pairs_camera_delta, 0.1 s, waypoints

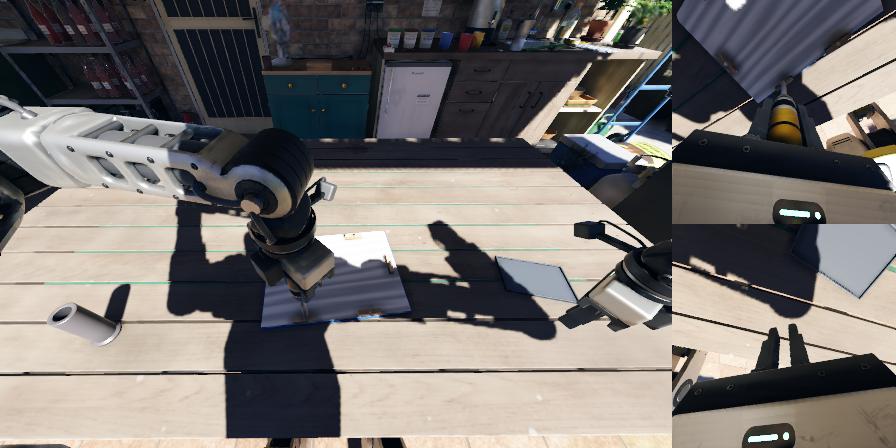R 403 157 379, 0 68 73, 87 -36 33, 14. L -58 96 351, -1 67 74, 72 52 -46, 32. Base. Head 1 47. Camera 477, 0 -68 -73

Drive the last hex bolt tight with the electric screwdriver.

R: position x=+0 y=+0 z=+0 rotation rx=-0.3 ry=+0.2 rz=+0.7 | L: position x=-1 y=+4 z=+2 rotation rx=-0.8 ry=+0.2 rz=-0.2 grip=-12 | base forward=+0 left=+0 turn_left=+0.0 | head pan=-0.1 tilt=-1.0
